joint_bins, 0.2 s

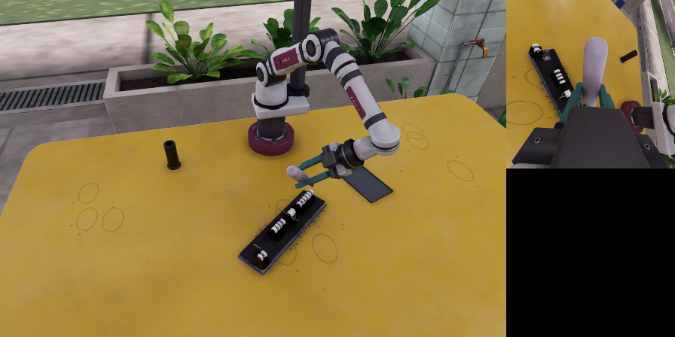R joints -18 48 74 -74 118 61, 397 -15 191, -31 -69 -65, -87 -6 49, 30. Camera 1053 -237 860, -73 11 -68, 18 98 -2

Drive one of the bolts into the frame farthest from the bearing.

118 123 142 113 145 166 0
